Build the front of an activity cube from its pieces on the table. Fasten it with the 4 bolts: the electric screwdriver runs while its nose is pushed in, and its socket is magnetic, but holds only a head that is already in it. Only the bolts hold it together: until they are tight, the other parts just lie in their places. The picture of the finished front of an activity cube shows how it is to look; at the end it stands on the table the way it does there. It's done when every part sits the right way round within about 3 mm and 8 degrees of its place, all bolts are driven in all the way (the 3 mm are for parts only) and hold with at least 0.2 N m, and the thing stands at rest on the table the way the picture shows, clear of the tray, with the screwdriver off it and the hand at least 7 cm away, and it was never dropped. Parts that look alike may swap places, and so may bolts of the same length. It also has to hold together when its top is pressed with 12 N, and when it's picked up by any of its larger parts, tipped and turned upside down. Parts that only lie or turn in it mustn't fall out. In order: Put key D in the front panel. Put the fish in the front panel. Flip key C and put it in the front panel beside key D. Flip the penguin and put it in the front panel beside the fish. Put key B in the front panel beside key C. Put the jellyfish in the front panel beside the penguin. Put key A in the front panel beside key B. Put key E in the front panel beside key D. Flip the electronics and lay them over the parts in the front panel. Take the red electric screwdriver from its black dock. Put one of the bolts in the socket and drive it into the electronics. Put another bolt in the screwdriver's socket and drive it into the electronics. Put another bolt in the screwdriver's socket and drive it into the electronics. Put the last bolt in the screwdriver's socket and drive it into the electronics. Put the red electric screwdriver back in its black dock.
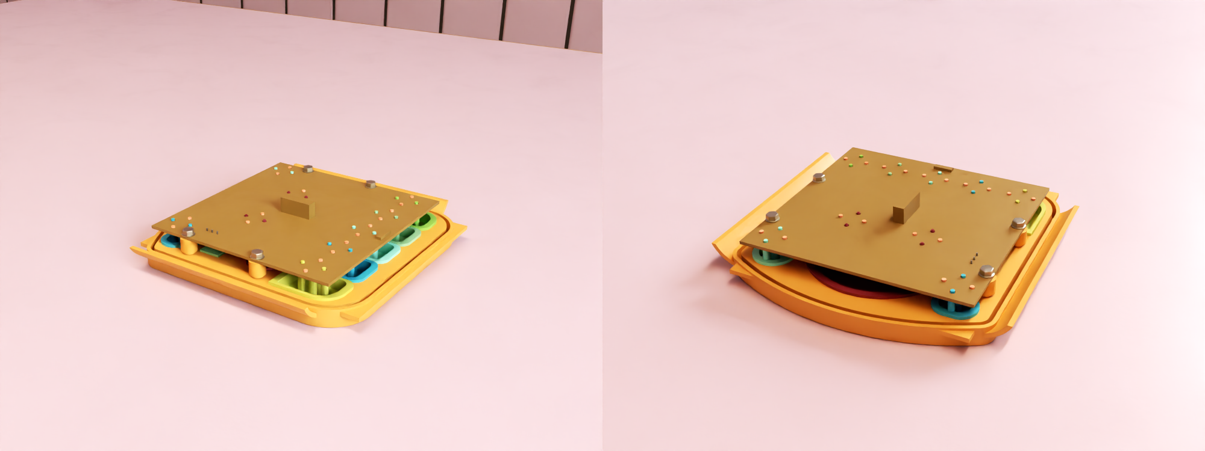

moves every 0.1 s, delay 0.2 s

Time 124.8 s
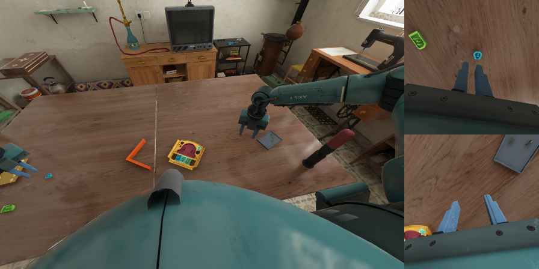C551 R553626352500600499593500464048e603536308 L330628305500600500540500592014e369553244

L499520507499491501500
L499518505499494501500
L500515502500497500500
L501511500
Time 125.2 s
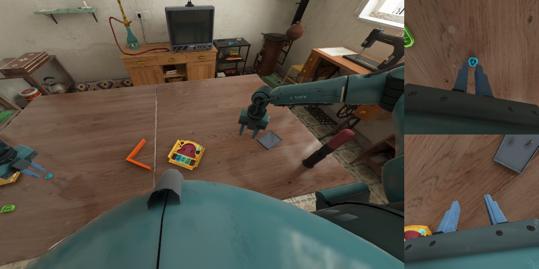C551 R553626352500600499593500464048e603536308 L330636308500600499528501596014e372558251

L500509500
L500506501
L500504500
hold
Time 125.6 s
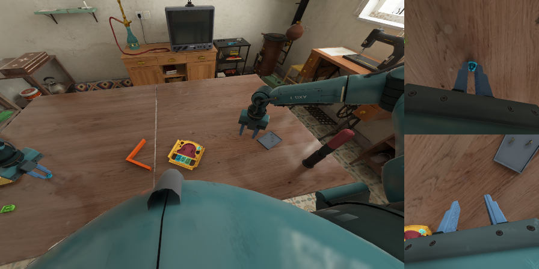C551 R553626352500600499593500464048e603536308 L330641309500600499527500596014e375561255

hold
L500500500500500500494
hold
hold
L500500500500500500497
